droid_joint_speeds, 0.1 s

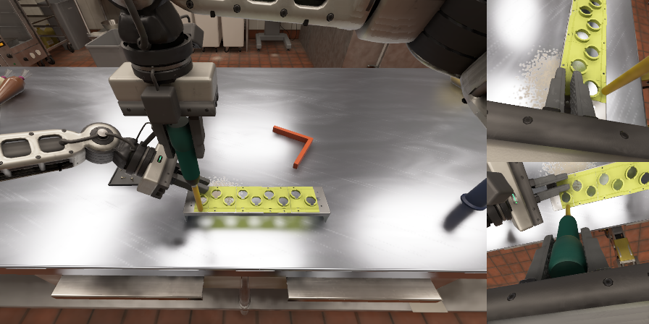R joints 107 -1 -87 86 -74 94 -92, 368 89 216, 2 0 -100, 0 -100 0, 34. L joints 78 55 -100 102 -45 40 -75, 423 90 60, 0 -82 -58, -100 0 0, 9. Torso joints 318. Base. Head 0 45. Camera 121 0 434, 71 0 -71, 0 -100 0

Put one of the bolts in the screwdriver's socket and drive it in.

[0.00, 0.00, 0.00, 0.00, 0.00, 0.00, 0.00, 0.78, 0.00, 0.00, 0.00, 0.00, 0.00, 0.00, 0.00, 0.91, 0.000, 0.000, 0.000, 0.00, 0.00, 0.00]
